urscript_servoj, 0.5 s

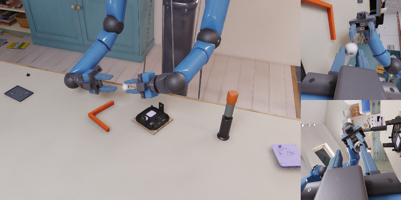R joints 23 9 55 99 -107 -24, 453 -145 151, 18 95 26, 5 26 -97, 44. L joints -12 11 80 65 -92 -19, 448 -67 148, -22 -88 -42, -41 -31 86, 28. Torso joints 716. Base. Camera 1292 293 807, -74 -24 -62, -31 95 0
servoj([0.4051, 0.1521, 0.9570, 1.7213, -1.8687, -0.4102]) # right
rq_move(135) # right
servoj([-0.2046, 0.1957, 1.3957, 1.1414, -1.6139, -0.3268]) # left
rq_move(180) # left
set_torso([0.716])
set_base([0.000, 0.000, 0.0000])

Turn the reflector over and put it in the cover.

servoj([0.4133, 0.1570, 0.9460, 1.7148, -1.8776, -0.4156]) # right
servoj([-0.4092, 0.2069, 1.5542, 0.3583, -1.7588, -0.1097]) # left
rq_move(186) # left
set_base([0.000, 0.000, -0.0001])
